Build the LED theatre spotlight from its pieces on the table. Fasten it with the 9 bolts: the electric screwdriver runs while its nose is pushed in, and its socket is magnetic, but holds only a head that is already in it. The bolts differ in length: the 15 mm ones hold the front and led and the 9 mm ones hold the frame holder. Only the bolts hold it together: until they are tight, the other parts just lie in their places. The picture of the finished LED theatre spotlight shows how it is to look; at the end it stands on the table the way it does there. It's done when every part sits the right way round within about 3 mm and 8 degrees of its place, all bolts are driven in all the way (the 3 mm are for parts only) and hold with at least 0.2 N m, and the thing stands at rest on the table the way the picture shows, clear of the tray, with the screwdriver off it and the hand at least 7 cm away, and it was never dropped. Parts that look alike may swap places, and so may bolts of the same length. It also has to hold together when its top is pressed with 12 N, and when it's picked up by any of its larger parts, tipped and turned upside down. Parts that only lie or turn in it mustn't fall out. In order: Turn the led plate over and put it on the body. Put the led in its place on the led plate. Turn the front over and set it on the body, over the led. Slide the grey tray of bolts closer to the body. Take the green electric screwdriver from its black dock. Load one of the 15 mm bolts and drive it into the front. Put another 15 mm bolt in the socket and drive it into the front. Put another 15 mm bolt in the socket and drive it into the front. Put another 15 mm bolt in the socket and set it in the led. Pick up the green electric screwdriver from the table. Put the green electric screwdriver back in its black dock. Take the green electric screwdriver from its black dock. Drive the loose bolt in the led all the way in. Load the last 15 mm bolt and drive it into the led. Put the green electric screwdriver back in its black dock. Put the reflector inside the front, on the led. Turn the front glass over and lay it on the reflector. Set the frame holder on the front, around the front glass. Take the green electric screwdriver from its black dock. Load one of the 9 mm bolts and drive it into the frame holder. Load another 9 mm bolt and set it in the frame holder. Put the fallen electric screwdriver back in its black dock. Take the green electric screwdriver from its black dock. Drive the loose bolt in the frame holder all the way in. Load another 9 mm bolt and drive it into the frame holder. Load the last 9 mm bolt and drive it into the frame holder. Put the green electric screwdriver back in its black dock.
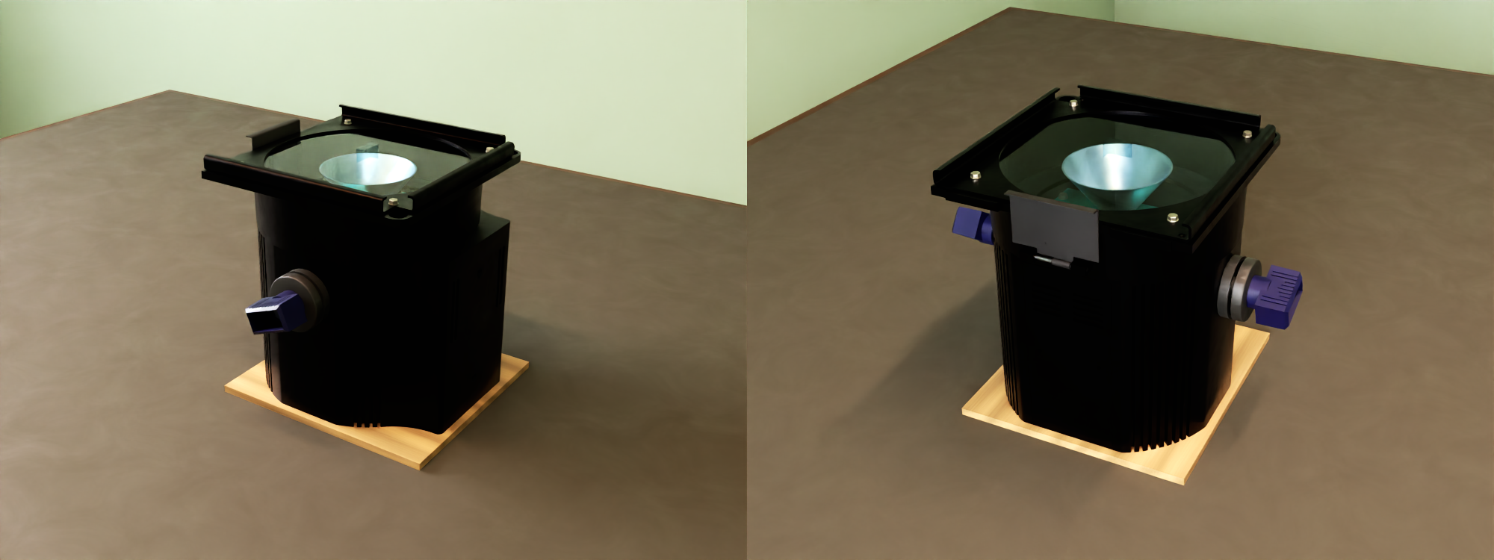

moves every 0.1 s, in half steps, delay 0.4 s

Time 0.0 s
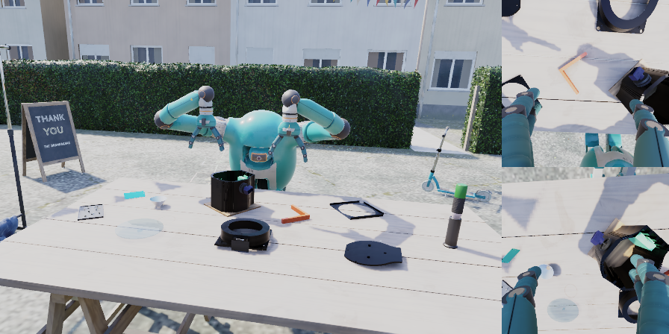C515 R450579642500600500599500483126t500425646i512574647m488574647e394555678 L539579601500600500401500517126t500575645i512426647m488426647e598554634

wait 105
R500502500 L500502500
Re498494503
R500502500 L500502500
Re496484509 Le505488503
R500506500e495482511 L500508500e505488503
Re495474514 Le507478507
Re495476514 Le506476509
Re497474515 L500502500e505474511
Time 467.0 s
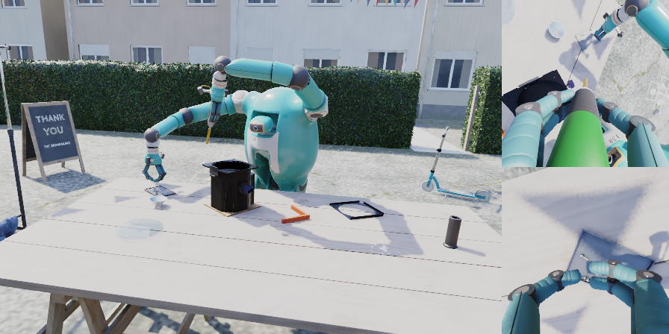C515 R380634673500600500594500466010t500486629i512513631m488513631e410559739 L458544633479592534482462591026t500521645i512477646m488478646e545500606

hold
hold
hold
hold
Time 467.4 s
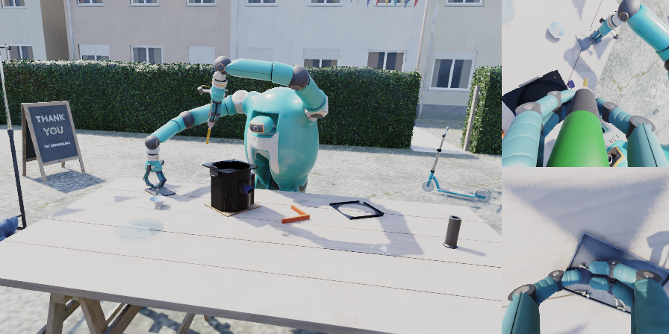C515 R381641673500600501595500468010t500486629i512513631m488513631e411563738 L458544633479592534482462591026t500521645i512477646m488478646e545500606

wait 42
Lm500516495
hold
hold
hold
Lm500516494
R500502500
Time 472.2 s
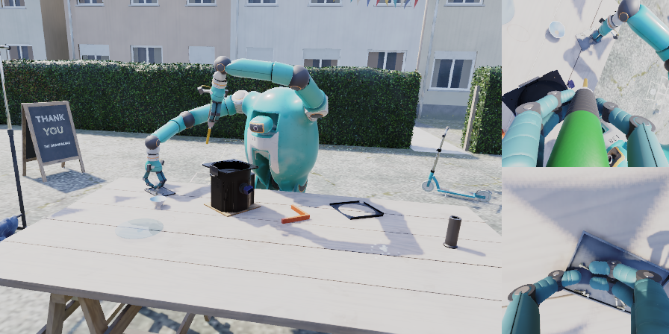C515 R381641673500600500595500467010t500486629i512513631m488513631e411563738 L459544633479592534482462591026t500521645i512477646m488478646e545500606

R501506498500502500500
R501508498
R500508500500502500500
R500508500
R500506500
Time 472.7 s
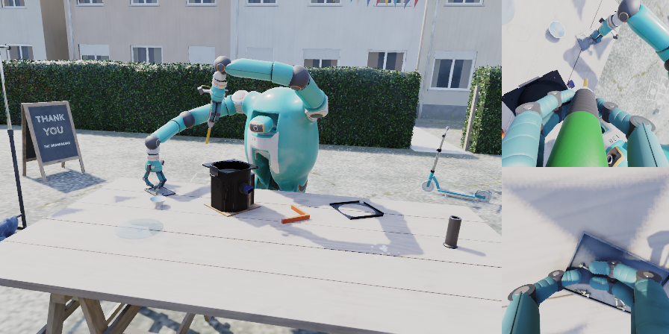C515 R381641673500600500595500467010t500486629i512513631m488513631e411563738 L459544633479592534482462591026t500521644i512477646m488478646e545500606

R499504502
hold
hold
hold
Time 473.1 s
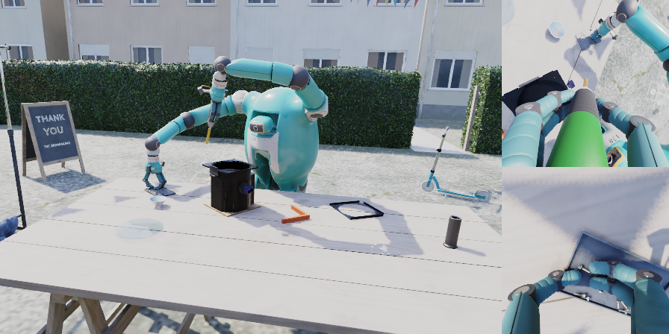C515 R381643673500600500594500466010t500486629i512513631m488513631e412564737 L458544633479592534482462591026t500521644i512477646m488478646e545500606

hold
hold
Rt500499501
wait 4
Rm500501500
hold
hold
Rt500498502
hold
hold
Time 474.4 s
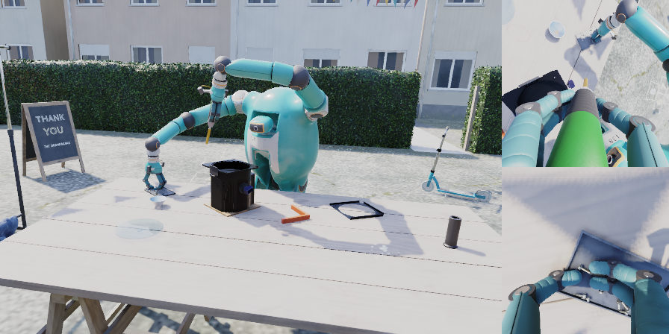C515 R381643673500600500594500466009t500486629i512513631m488513631e412564737 L459544633479591534482462591026t500521644i512477646m488478646e545500606

Rm500499500
hold
hold
hold
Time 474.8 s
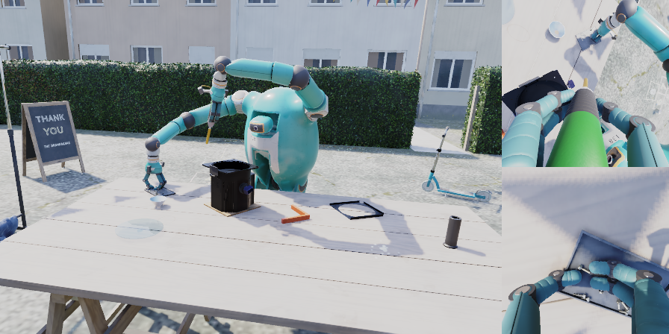C515 R381643673500600500594500466010t500486629i512513631m488514631e412564737 L459544633479591534482462591026t500521644i512477646m488478646e545500606

hold
hold
Rt500498501
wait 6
Rt500501501i500498500m500498500
R499504502t500501499i500498499m500499499
R502506501t500504498i500497498m500497498
R502506501t500504498i500496498m500496498
Rt500504499
R500504500
Rt500502500i500498500m500498500
Rt500502500i500498500
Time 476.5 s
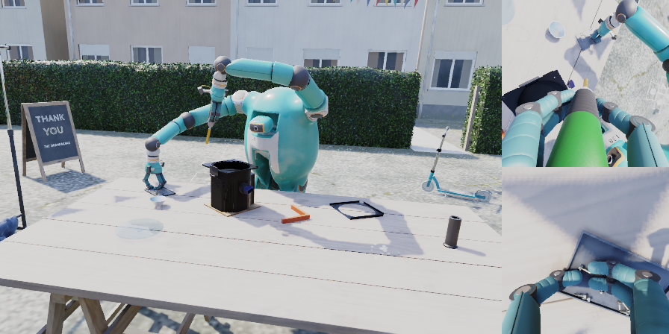C515 R381644673500600500594500466006t500488628i512511630m488511630e412564737 L459544633479592534482462591026t500521644i512477646m488478646e545500606

R500500500500500500500m500498500
Rt500503500i500498500m500498500
Rm500498500
Ri500498500m500498500
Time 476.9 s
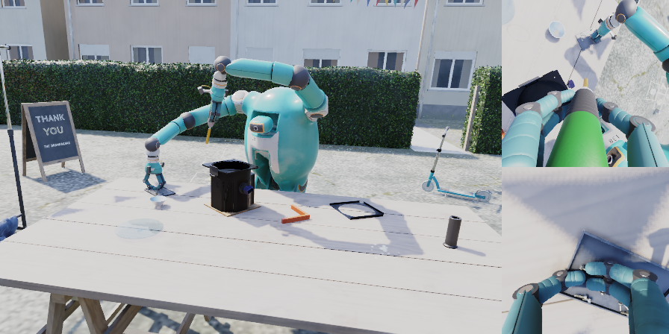C515 R380644673500600501594500466000t500491627i512508629m488508629e412564737 L459544633479592534482462591026t500521644i512477646m488478646e545500606

Rt500502500i500498500m500498500
hold
Rt500501500i500499500m500499500
hold
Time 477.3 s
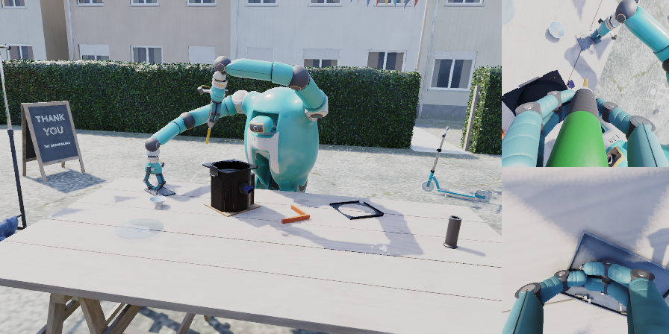C515 R380644673500600501594501466000t500494627i512506629m488506629e412564737 L458544633479592534482462591026t500521644i512477646m488478646e545500606

hold
hold
hold
hold
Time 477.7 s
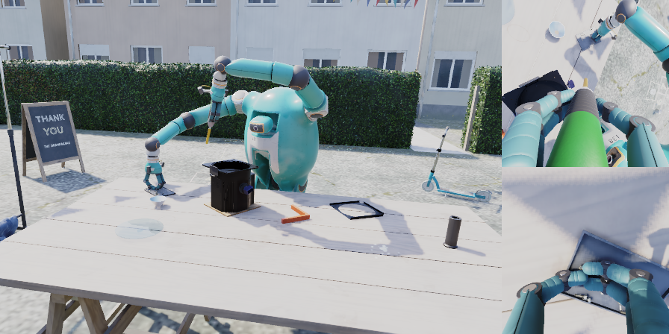C515 R380644673500600501594500466000t500494628i512505629m488505629e412564737 L459544633479592534482462591026t500521644i512477646m488478646e545500606

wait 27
Lt500480491
hold
hold
Lt500481492
hold
hold
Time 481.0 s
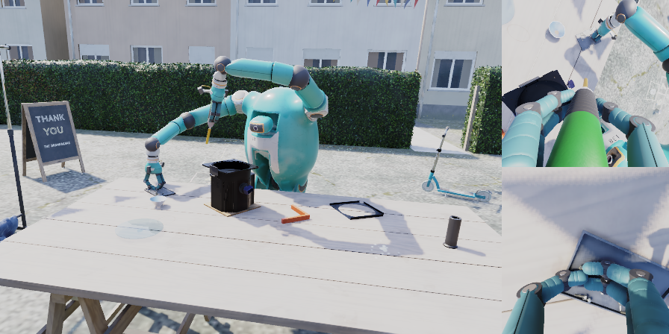C515 R380644673500600501594500466000t500494628i512505629m488505629e412564737 L459544633479592534482462591026t500521644i512477646m488478646e545500606

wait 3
R502500501t500499500i500501500m500501500
Rt500498500i500502500m500502500
R502496501t500496500i500504500m500504500
R501486498t500495500i500505500m500505500
R501474498t500495501i500505501m500505501
R500452500t500496501i500504501m500504501
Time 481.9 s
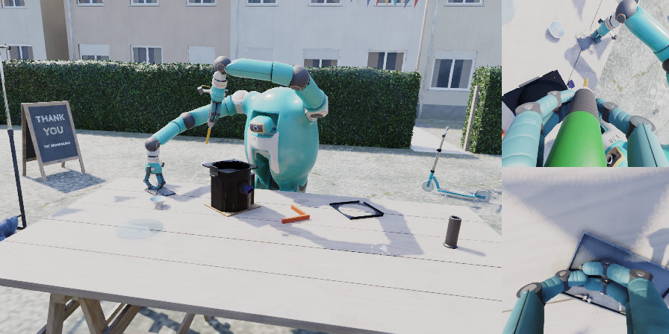C515 R380644673500600501594500466000t500494628i512505629m488505629e412564737 L459544633479591534482462591026t500521644i512477646m488478646e545500606

R502438501t500497501i500503501m500503501
R500472503501500498500t500498501
R502524501
R501546498
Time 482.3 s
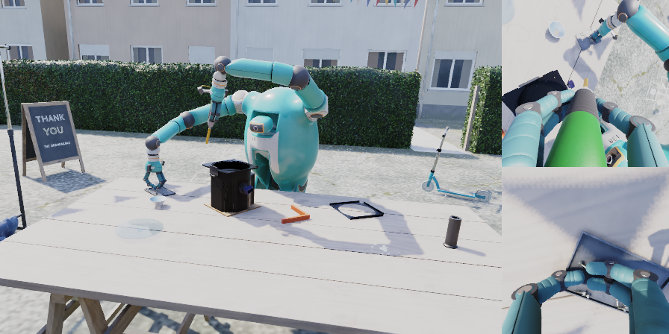C515 R381641673500600501594500466003t500489628i512510629m488510629e411563738 L458544633479592534482462591026t500521644i512477646m488478646e545500606

R498540499
R499524502
hold
hold
